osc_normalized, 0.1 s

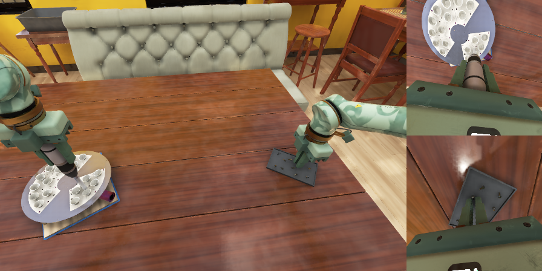R 521 -378 775, 0 5 -100, -100 -1 0, 7. L 505 279 935, 0 0 -100, 0 -100 0, 32. Base. Head -8 46. Camera 176 -11 1303, 69 -10 -72, -14 -99 0

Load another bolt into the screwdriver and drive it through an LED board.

[0.000, 0.000, 0.003, 0.000, 0.000, 0.000, 0.81, 0.000, 0.000, 0.000, 0.000, 0.000, 0.000, 0.59, 0.000, 0.000, 0.000, 0.000, 0.000]
